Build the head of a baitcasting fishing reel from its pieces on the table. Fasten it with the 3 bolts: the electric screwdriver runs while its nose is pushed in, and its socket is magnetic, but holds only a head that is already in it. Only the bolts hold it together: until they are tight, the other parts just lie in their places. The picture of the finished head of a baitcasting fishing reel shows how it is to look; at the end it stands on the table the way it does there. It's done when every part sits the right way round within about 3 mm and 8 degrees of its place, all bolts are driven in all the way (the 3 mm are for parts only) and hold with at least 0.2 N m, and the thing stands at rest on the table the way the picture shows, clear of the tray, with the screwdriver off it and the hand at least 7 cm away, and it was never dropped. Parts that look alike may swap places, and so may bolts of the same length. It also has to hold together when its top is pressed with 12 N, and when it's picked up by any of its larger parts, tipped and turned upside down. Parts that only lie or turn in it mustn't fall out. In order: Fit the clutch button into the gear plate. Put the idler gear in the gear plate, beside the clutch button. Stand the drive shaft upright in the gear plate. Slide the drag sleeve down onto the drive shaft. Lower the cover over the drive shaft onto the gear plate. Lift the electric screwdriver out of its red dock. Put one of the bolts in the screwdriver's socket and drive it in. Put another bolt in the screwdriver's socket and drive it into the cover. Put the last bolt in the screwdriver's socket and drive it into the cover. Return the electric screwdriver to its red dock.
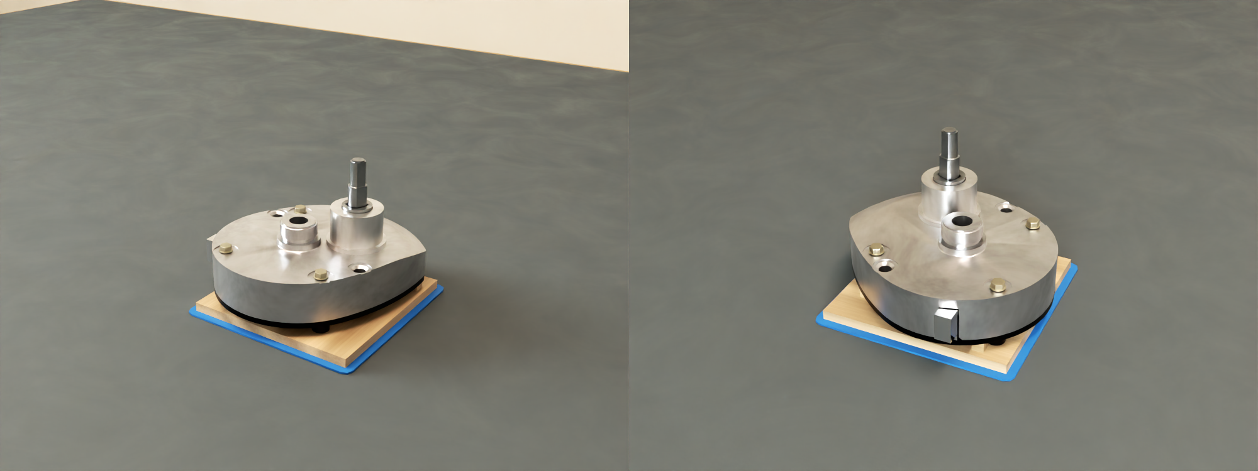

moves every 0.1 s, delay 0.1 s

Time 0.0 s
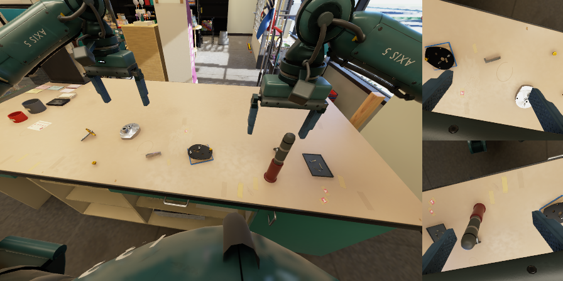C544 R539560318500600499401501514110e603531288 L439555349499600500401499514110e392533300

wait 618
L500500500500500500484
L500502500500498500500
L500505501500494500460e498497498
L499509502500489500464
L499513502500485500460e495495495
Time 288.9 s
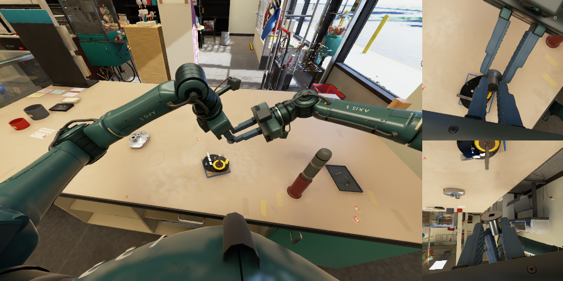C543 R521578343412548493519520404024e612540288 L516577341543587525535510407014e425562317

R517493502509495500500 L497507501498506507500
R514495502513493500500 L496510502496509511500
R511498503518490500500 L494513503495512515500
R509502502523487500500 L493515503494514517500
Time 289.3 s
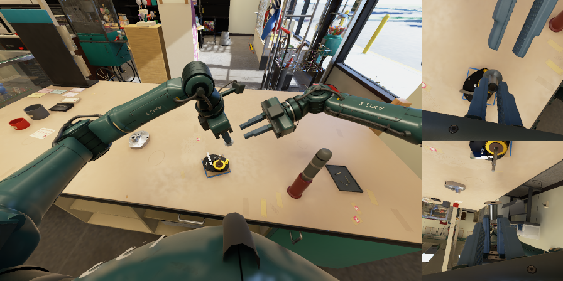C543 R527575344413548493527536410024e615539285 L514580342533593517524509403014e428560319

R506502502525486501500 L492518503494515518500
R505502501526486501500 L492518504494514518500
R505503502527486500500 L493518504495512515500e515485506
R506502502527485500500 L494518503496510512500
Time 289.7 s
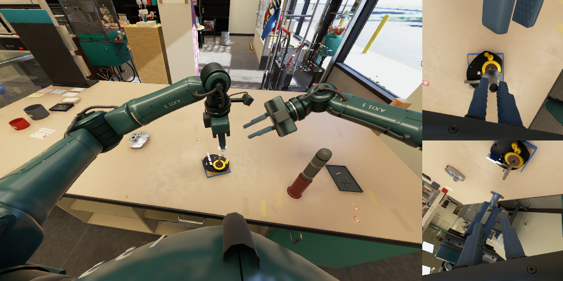C543 R530576345414550494543565437024e616542284 L511588344510599503501503400014e436555321

R506502502526485500500 L495515502497507508500
R507503502526486501500e502503497 L498513501498504505500
R506503502526486501500 L499510501
R506502502526486501500 L500506501
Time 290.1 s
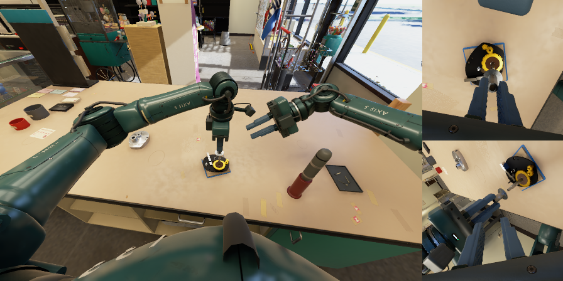C543 R533577346415552495552583478024e616545283 L509594345499600499492499400014e440553322

R505503503527486500500 L500503500
R505503503527485500500 L500501500
R505503502526485500500
R506502502526486501500
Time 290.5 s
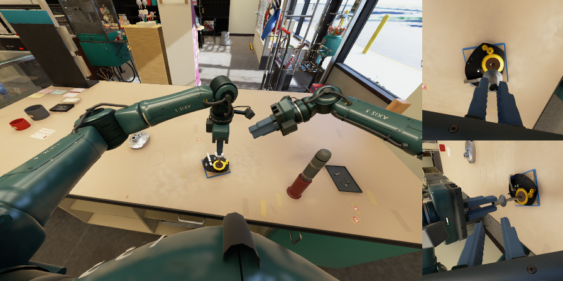C544 R534581344415553497551583524024e616550279 L508598341499600499493499400014e439556318

R506502502526486501500
R505502503527485500500
R505502503527485501500
R506502502526486501500
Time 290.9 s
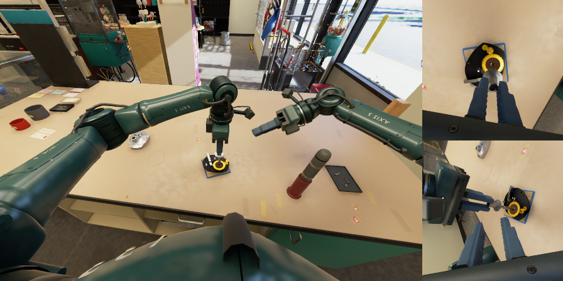C544 R536582345415553499540565564024e617554278 L508598341499600499493499400014e439556318

R506502502526486500500
R505501502526485500500
R505502502526486501500
R505502502525486501500
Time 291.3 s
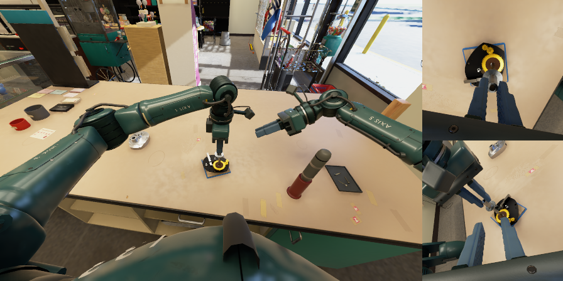C544 R539583345414551501522535591024e617557277 L508598341499600499493499400014e439556318

R505502502522488500500
R503502502518490500500
R503501502513493501500
R502500501508496501500
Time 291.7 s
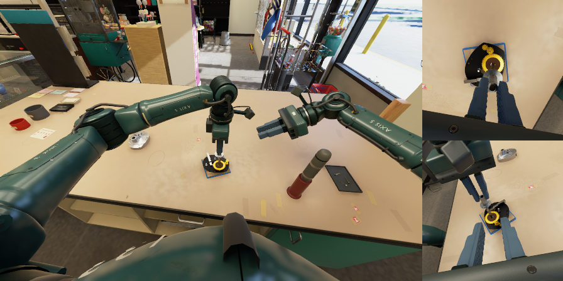C544 R541584346413550502506506600024e617560276 L508598341499600499493499400014e439556318

R500499500504498500500
R500500500
hold
R500500500
hold
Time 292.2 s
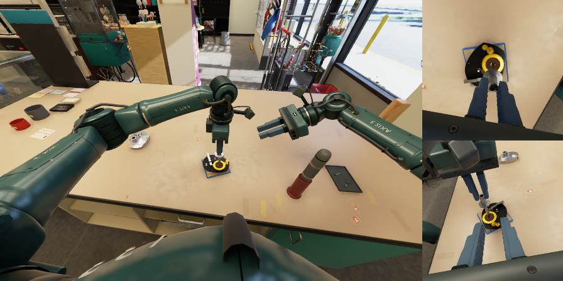C544 R541583346413549502503500600024e617561275 L508598341499600499493499400014e439556318

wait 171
L500501500500501501500
L501502499500502500500
L502503499500503500500
L501504499
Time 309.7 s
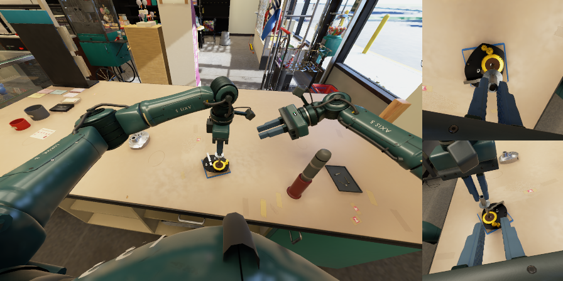C544 R541583346413549503503500600024e617561275 L508599341499600499491499400014e439556318

L501504499500502500500
L500504500
L500503500
L500503500
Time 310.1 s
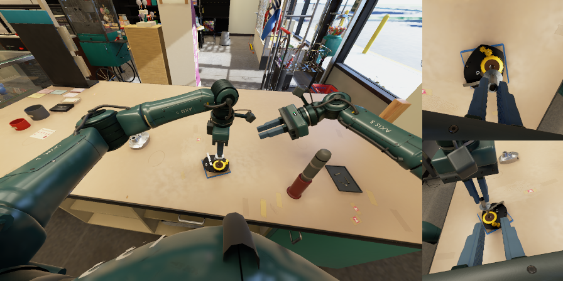C544 R541583346413549503503500600024e617561275 L509601341499600499488499401014e439557317

L501504500
L500504500
L500504500
L500505501
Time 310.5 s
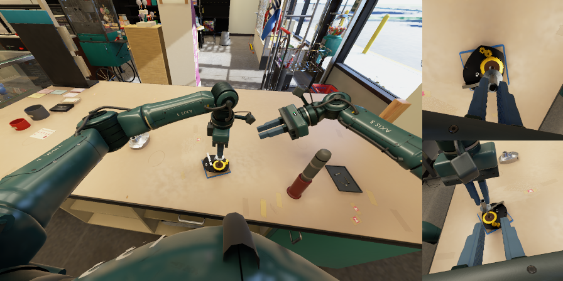C544 R541583346413549503503500600024e617561275 L509602341499600499489499401014e439558317

L500505501
L500505500
L500505500
L499506500
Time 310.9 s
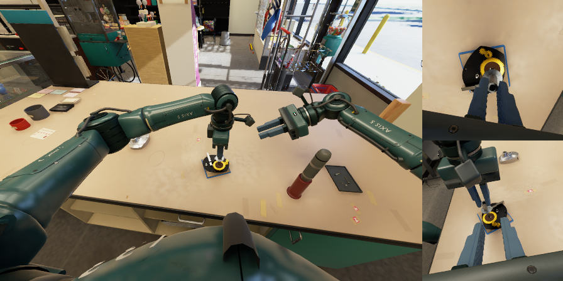C544 R541583346413549503503500600024e617561275 L509604341499600499488499401014e439559317

L499506500
L500505500
L500505500
L500505500
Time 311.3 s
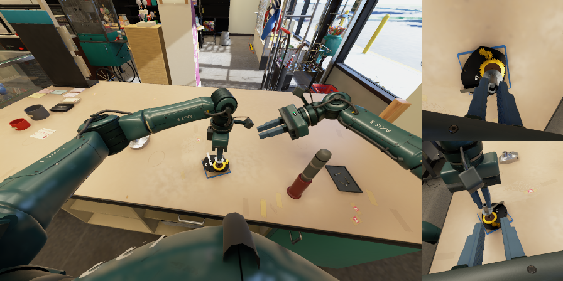C544 R541583346413549503503500600024e617561275 L509607341499600499489499401014e439560317

L500505500
L500505500
L500506500
L500506500
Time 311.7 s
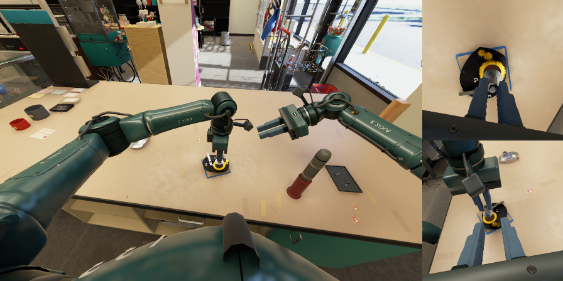C544 R541583346413549503503500600024e617561275 L509609341499600499489499401014e439561316

L500506500
L500506500
L501506500
L501505500
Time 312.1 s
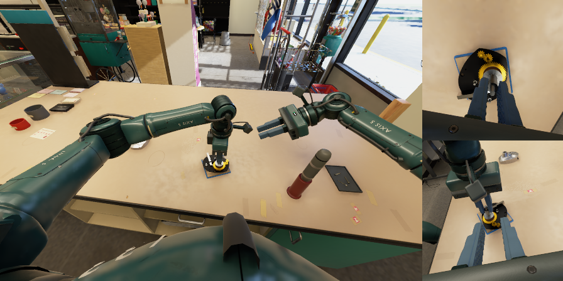C544 R541583346413549503503500600024e617561275 L509612341499600499489499401014e439562316

L500505500
L500505500
L500504500
L500503500
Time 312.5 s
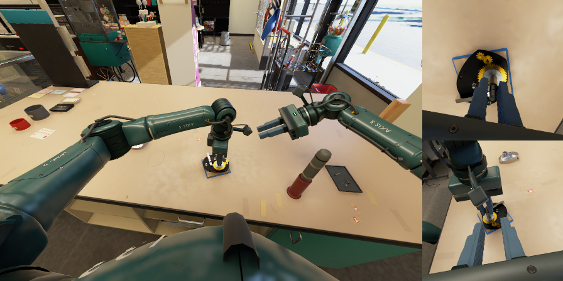C544 R541583346413549503503500600024e617561275 L509614341499600499489499401014e439563316

L500500500
hold
hold
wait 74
L500500500500500500515
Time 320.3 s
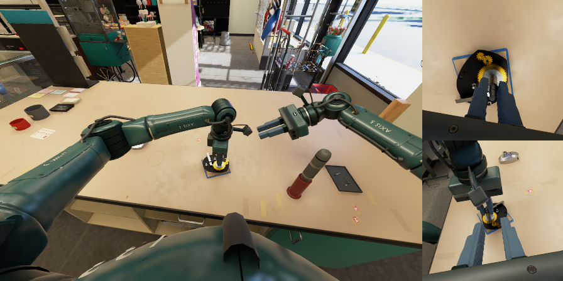C544 R541583346413549503503500600024e617561275 L509614341499600499489499401014e439563316

L500500500500500500510
hold
hold
L500499500
L500496500
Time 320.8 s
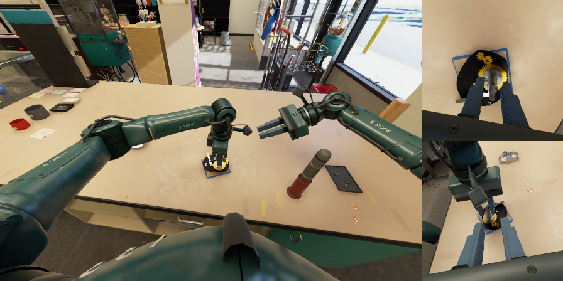C544 R541583346413549503503500600024e617561275 L509614341499600499489499401024e439563316

L500491500
L500486500
L500482500
L500481500
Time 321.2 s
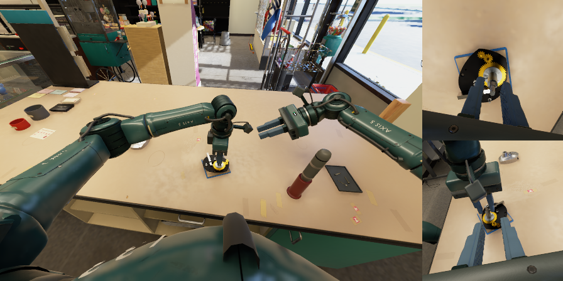C544 R541583346413549503503500600024e617561275 L509610341499600499489499401024e439561316

L500483500
L500488500
L500492500
hold
